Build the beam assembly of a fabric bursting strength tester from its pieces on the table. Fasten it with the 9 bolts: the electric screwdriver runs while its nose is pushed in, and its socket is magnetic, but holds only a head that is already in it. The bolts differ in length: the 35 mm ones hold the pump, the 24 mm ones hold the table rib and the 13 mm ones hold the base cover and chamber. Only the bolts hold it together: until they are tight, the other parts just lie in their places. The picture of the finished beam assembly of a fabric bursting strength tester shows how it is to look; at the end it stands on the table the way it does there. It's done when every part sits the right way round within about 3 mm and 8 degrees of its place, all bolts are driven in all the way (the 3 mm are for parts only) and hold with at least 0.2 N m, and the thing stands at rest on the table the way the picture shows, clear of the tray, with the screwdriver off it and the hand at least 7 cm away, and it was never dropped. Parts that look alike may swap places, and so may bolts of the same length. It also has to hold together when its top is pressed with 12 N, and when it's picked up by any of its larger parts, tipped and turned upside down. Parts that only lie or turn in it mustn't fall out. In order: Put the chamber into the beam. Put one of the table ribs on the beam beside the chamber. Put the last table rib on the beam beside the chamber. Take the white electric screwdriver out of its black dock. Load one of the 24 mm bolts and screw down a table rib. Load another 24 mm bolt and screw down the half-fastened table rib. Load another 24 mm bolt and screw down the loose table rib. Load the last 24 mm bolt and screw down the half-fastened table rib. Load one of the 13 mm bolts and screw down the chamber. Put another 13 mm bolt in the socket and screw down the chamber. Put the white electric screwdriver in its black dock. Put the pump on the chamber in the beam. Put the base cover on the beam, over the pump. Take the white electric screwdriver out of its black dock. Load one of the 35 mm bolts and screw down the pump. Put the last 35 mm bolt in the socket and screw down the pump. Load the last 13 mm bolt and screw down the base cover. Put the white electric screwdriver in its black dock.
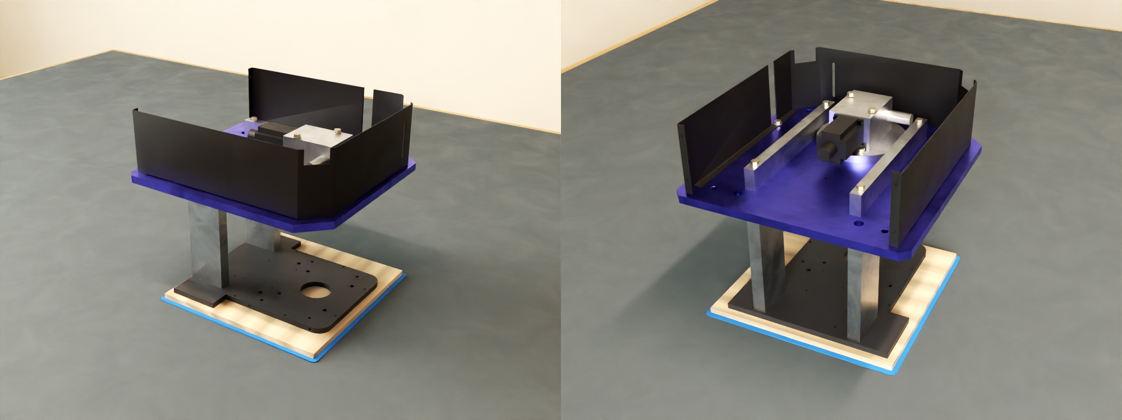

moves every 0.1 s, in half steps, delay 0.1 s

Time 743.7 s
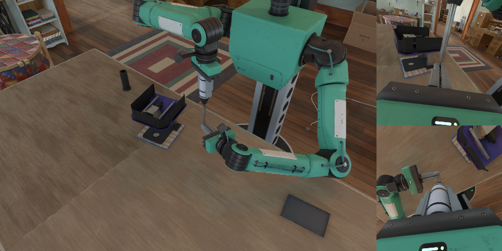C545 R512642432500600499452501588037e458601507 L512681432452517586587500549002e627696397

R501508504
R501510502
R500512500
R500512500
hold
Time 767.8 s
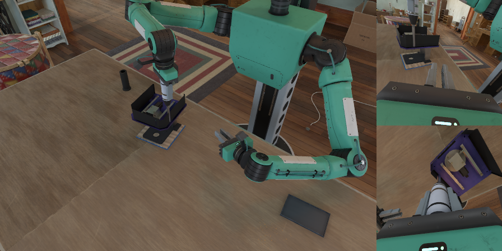C545 R477656447500600500451500587037e444610533 L525678420452516586587500549012e639693395

hold
hold
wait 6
Re488572486
hold
hold
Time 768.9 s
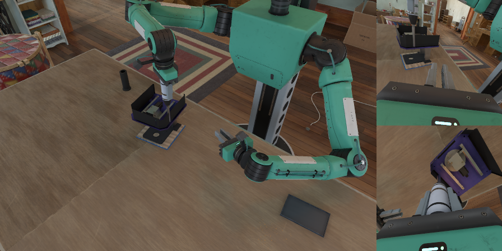C545 R478656447500600500451500587037e443614532 L525678420452516586587501549012e639692395

hold
R503508501
hold
hold
hold
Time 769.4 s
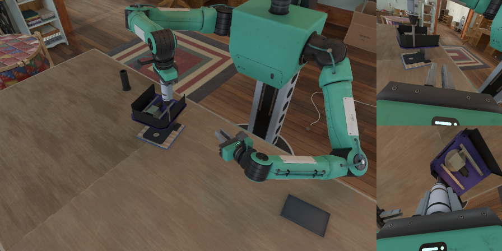C545 R477657447500600500452500588037e443618532 L525678420452516586587500549012e639692395

hold
hold
hold
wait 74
R503492501
R501470502
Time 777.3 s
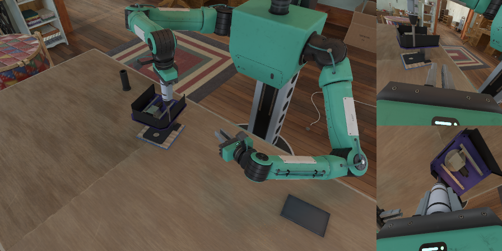C545 R477657447500600500452500588037e443618532 L525678420452516586587500549012e639692395

R500446500
R500422500e511456498
R500422507e513438505
R496428515
R482448534500496500500e501470530
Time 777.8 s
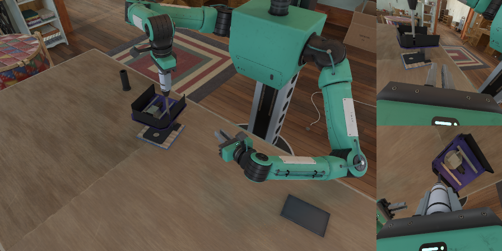C545 R477643447501600500452501588037e445609532 L525678420452516586587500549012e639693395

R465476555500494500500e494478559
R450490573500492500500
R442494585500492500500e486506589
R441500591500492500500
R443502594500492500500
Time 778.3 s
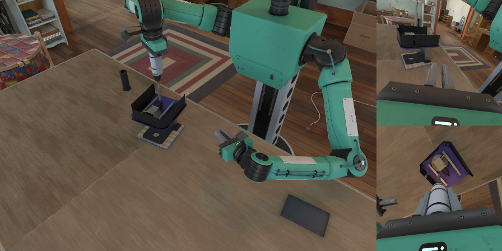C545 R467637462501600500447501585037e443605549 L525678420452516586587500549012e639693395

R443498594500490500500
R440494594501490502500
R440492589501492502500
R440496586500492500500
R443496587500490500500e514522578
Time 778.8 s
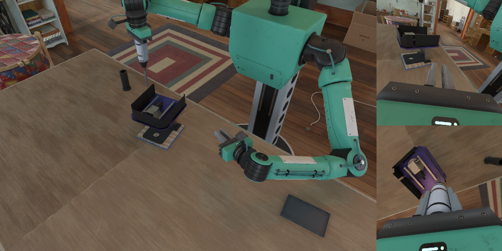C545 R451637486501600500440501580037e442612574 L525678420452517586587500549012e639693395

R445496590501490502500
R446496592501492502500
R447500589500492500500
R447506589500490500500
R447510589501490502500
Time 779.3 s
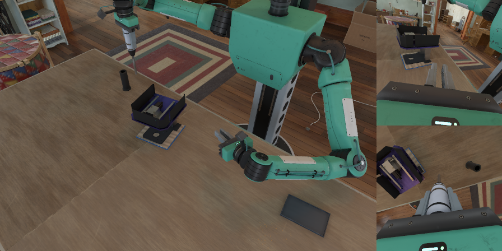C545 R435637510501600500434501575037e447619594 L525678420452517586587500549012e639693394

R447516589501492502500
R446522588501492502500
R445526586500492500500
R444526584500492500500
R450524573501492502500
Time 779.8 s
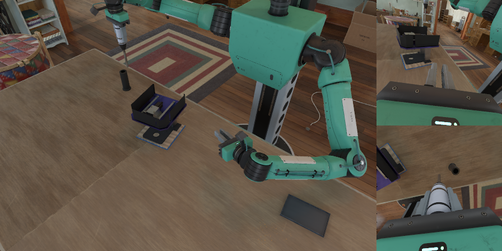C545 R420643533501600500428501569037e454628610 L525678420452517586587500549012e639693394

R460524559501494502500
R476526536501496502500
R488528518
R499518506
R503506501
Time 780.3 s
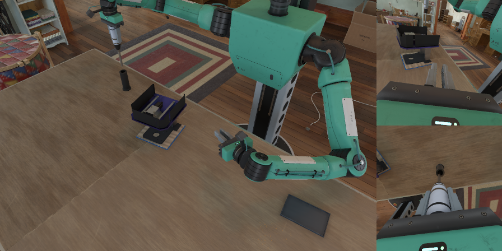C545 R411651546501600500425500566037e459631617 L525678420452517586587500549012e639693394

hold
hold
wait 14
R503506501
R504524499
R506544501
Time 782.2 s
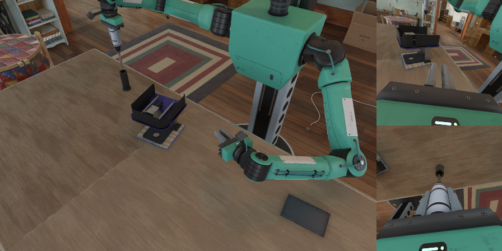C545 R411653546500600501425500566037e459632618 L525678420452517586587500549012e639693394

R506558501
R504566502
R504570502
R505568504
R505566504
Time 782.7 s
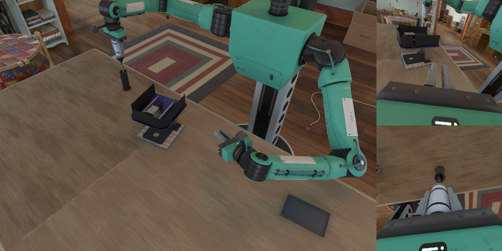C545 R411670547501600501425500566037e462634622 L525678420452517586587500549012e639693394

R504552502
R502540499
R501524497
R500512500
R501512502
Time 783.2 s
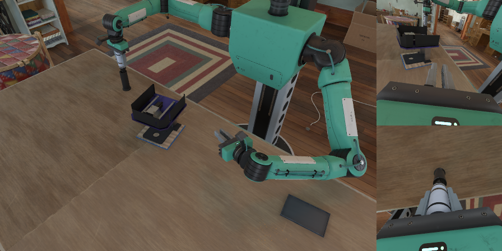C545 R411683547501600501425500566037e463634623 L525678420452517586587500549012e639693394

R498518501
hold
hold
hold
hold
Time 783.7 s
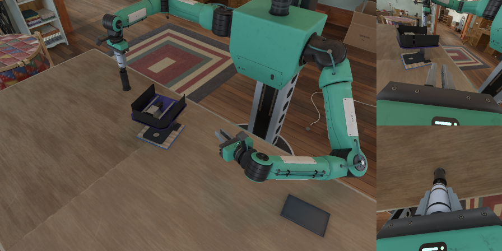C545 R411683547501600501424500566037e463634623 L525678420452516586587500549012e638693395

hold
hold
hold
hold
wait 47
R506498501
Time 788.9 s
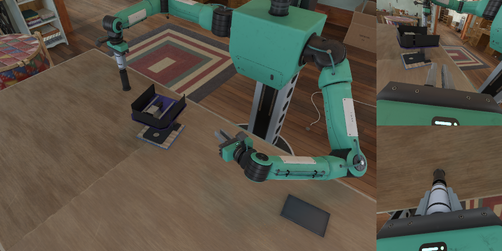C545 R410686547500600501424499566037e463634623 L525678420452517586587500549012e638693394

hold
hold
hold
hold
hold
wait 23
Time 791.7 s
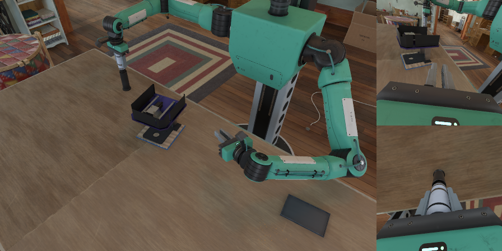C545 R410686547500600500425500566037e464634623 L525678420452517586587500549012e639693394

hold
R506496501
R504490499
R504484499
R504476499
R503476501
R498482501
R497488502
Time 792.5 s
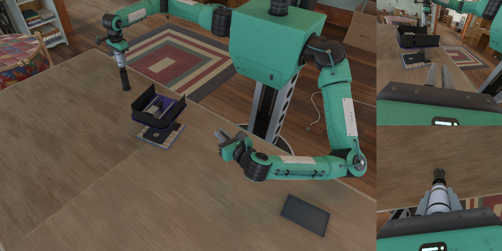C545 R410683547500600501425500566037e463634623 L525678420452517586587500549012e639693394

hold
hold
hold
R503494501
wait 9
R506498498
R508502497
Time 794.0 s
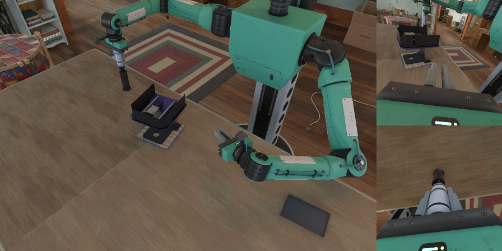C545 R410682547500600501425500566037e463634623 L525678420452517586587500549012e639693394

R506502498
R504502499
R504502499
R503502501
R503502501
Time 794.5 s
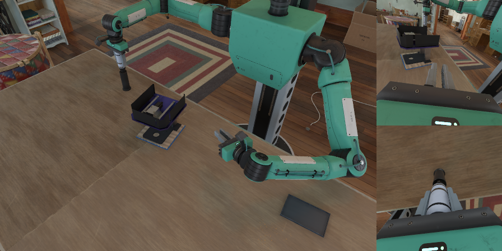C545 R410684547500600501425500566037e463634623 L525678420452517586587500549012e639693394

R504502499
R503502498
R503502498
R502502499
R503502501
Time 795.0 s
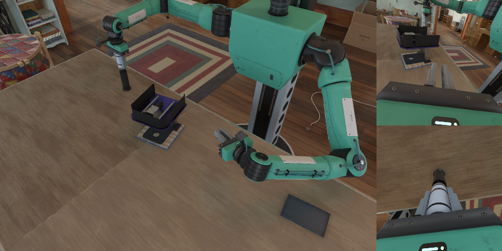C545 R410685547500600501425499566037e463634623 L525678420452517586587500549012e639693394

hold
hold
hold
R503498498
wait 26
R503500498497500499518
hold
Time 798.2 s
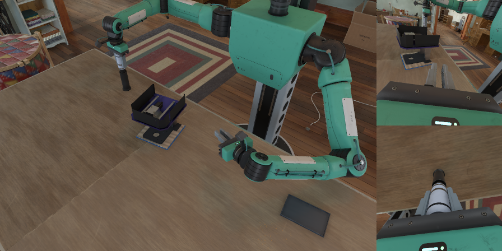C545 R410686547500600501425499566037e463634623 L525678420452517586587500549012e639693394

R503500501
R503498501500500500500
hold
R503498501
R503496501
R504482502
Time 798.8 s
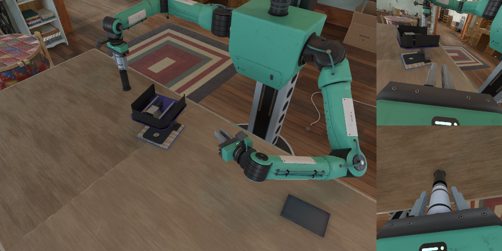C545 R410686547501600500424500566055e463634623 L525678420452517586587500549012e639693394

R506464501500500500505
R506444498
R505430494
R503420498
R501418502
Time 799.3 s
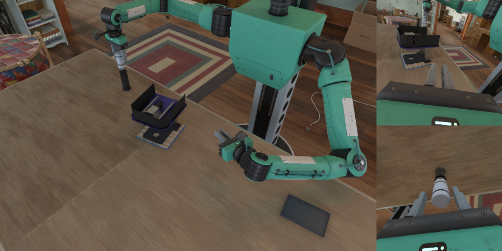C545 R411674546501600500424500566060e463634622 L525678420452517586587500549012e639693394

R501432502
R503452501500500500503
R503474501
R503486501500500500496
R503496501
